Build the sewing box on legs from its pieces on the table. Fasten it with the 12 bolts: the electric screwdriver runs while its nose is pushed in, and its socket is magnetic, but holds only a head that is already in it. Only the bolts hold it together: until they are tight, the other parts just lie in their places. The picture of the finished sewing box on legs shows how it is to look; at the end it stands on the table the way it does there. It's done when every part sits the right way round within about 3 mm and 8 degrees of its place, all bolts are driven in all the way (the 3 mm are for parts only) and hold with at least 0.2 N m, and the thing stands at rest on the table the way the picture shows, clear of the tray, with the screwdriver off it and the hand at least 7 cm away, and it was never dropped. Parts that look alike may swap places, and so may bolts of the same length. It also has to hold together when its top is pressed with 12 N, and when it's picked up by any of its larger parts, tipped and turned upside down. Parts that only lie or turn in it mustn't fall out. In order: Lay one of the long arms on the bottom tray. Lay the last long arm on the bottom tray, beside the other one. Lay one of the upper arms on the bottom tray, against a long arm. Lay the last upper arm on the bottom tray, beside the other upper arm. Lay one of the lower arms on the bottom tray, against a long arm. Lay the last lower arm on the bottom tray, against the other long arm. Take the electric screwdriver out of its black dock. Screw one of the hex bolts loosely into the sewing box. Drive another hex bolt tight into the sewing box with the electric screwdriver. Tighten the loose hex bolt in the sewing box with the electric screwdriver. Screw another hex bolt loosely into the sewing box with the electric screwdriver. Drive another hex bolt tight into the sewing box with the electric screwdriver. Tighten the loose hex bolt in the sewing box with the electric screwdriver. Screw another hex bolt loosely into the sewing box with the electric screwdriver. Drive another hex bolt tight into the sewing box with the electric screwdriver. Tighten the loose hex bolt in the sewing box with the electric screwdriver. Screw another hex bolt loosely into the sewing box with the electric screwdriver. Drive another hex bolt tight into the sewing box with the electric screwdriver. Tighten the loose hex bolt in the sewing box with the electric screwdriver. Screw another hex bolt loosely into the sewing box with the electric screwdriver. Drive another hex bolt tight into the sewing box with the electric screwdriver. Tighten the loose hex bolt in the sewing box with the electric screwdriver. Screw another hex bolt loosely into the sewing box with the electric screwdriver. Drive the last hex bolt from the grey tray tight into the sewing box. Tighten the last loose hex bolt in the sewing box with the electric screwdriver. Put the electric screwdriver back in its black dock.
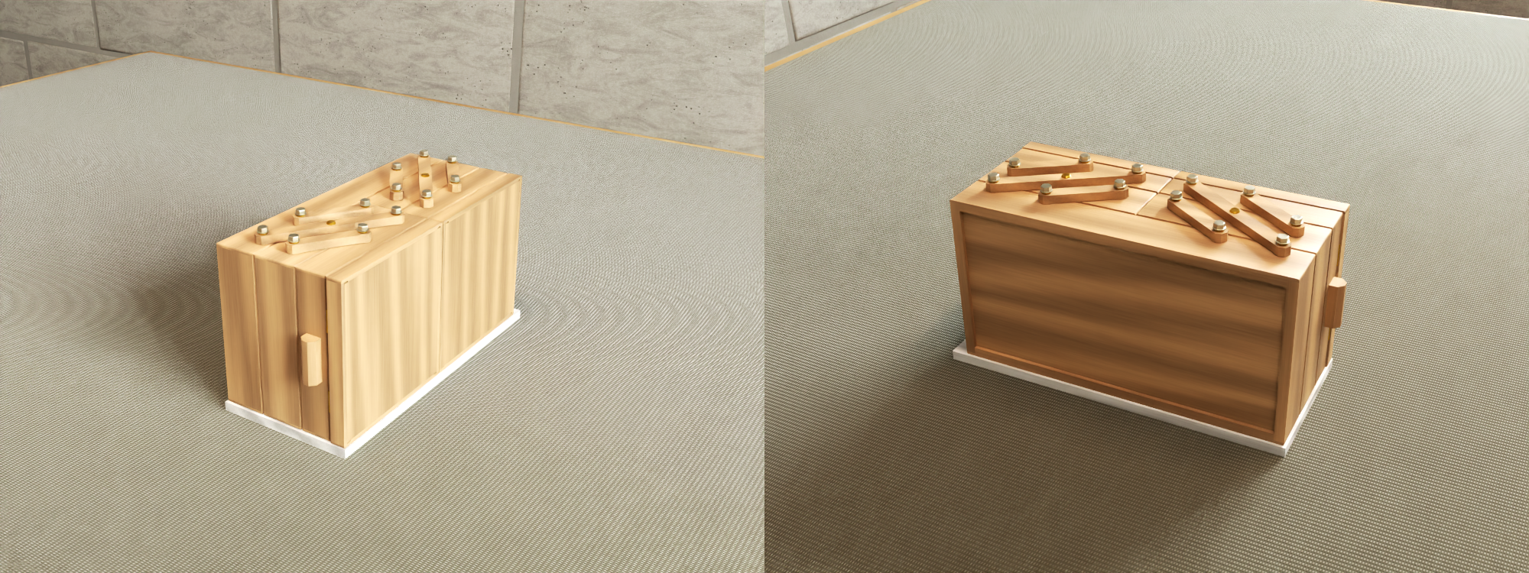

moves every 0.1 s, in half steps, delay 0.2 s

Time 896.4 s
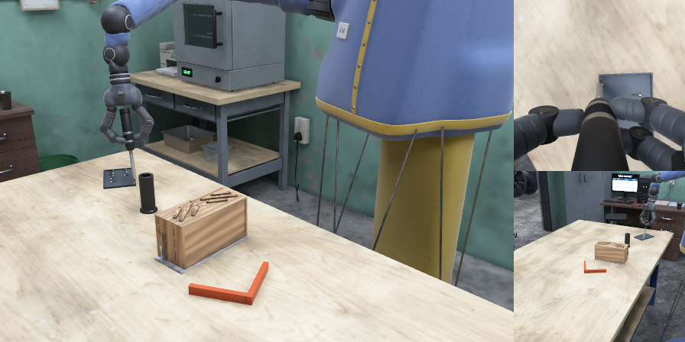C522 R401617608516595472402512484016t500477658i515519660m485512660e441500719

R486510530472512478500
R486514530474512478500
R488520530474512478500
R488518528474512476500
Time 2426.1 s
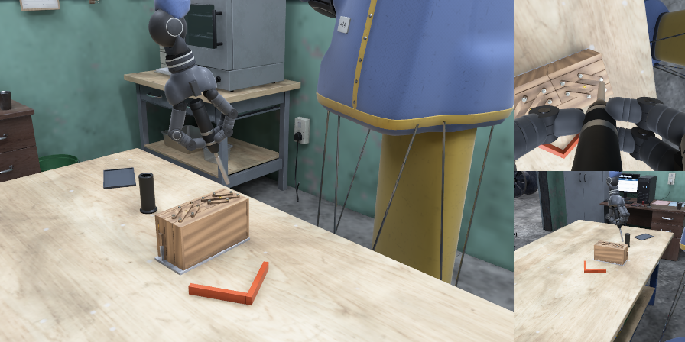C522 R470584516528596505588473540015t500476659i515515658m485514660e434452609

R437470553496500514500
R435480553496500514500e501474564
R435488553494500512500
R435492555494500512500e499486566
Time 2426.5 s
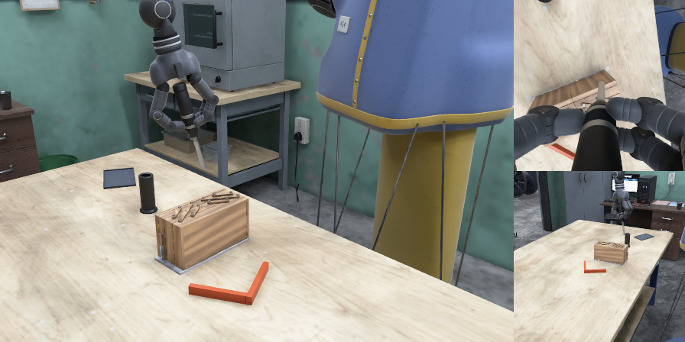C522 R458579526520598501590481540015t500476659i515515658m485514660e435445624

R435496555496500514500
R437502553496500514500
R437508553496500514500
R439514553496500514500e497508556
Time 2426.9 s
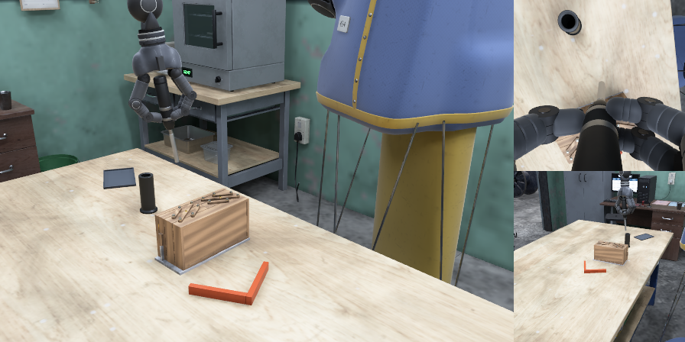C522 R441580540510599496591492541015t500476659i515515658m485514660e434443639

R445520547496500512500e487528558
R453524541496500512500e477550558
R466520529496502510500
R480512520
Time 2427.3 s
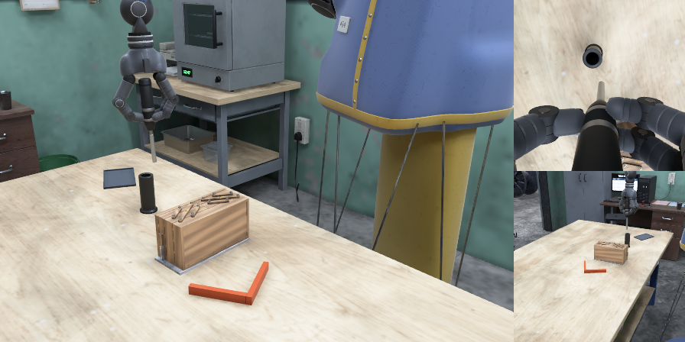C522 R429585550502600493591501541015t500477659i515515658m485514660e432448652

R494502506500500504500
hold
hold
hold
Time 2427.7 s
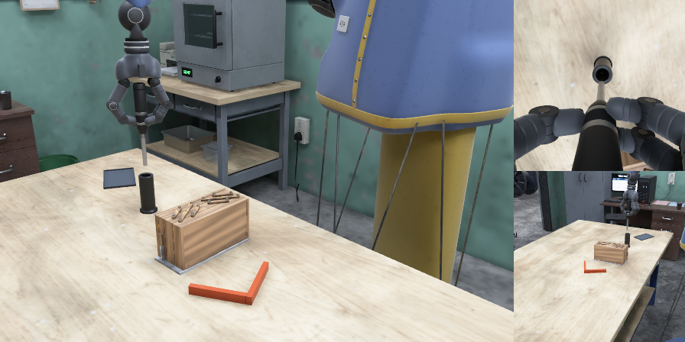C522 R427586551500600492591503541015t500477659i515515658m485514660e431450655

hold
hold
hold
hold
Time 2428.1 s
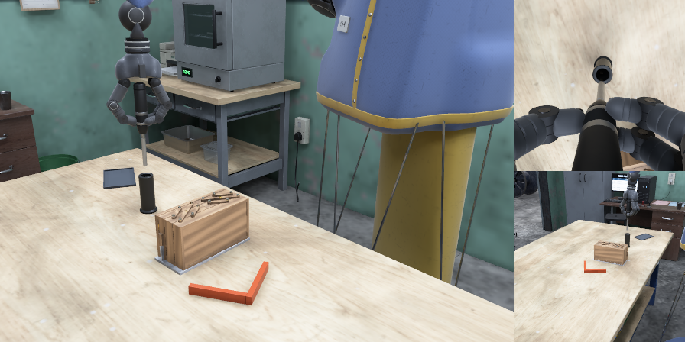C522 R427586551499600492591504540015t500477659i515515658m485514660e431450655

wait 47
R500506504
R498522510
R498538510
R500546506
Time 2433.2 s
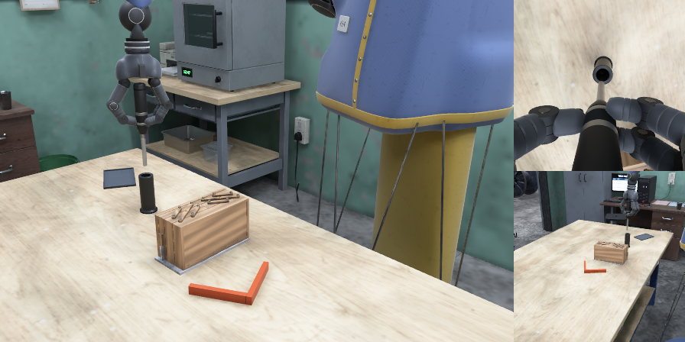C522 R426589552499600492591504540015t500477659i515515658m485514660e430452655

R502550502
R502552500e478560502
R502552500e476570506
R502552500
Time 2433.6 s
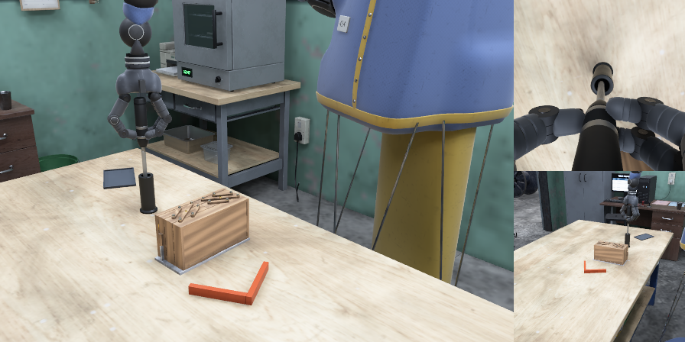C522 R426601553500600493591503541015t500477659i515515658m485514660e426461654

R504548498
R504542498
R502526500
R504510500
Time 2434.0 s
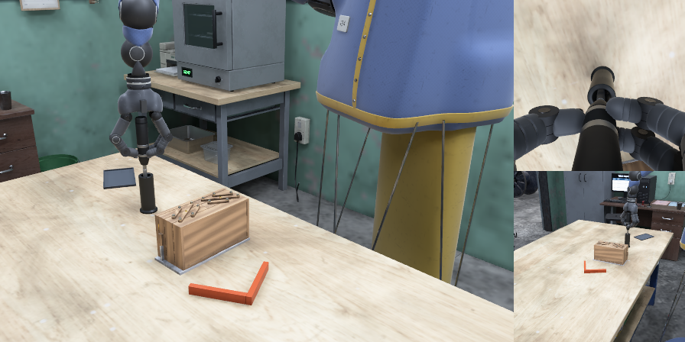C522 R425611553500600493591503540015t500477659i515515658m485514660e423471653

hold
hold
hold
hold
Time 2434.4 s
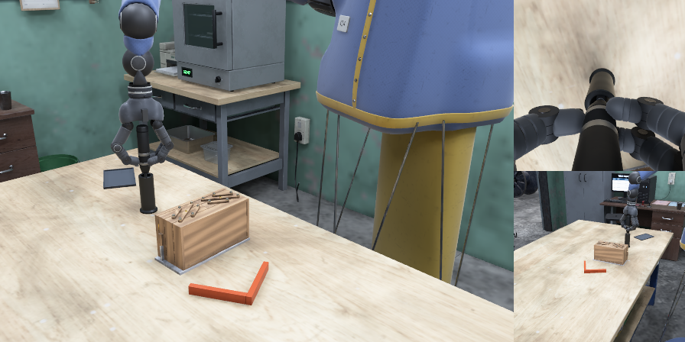C522 R426614553499600492591504540015t500477659i515515658m485514660e423472653

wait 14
R502496500
R502500500
R504504500
R504504500
R502502500
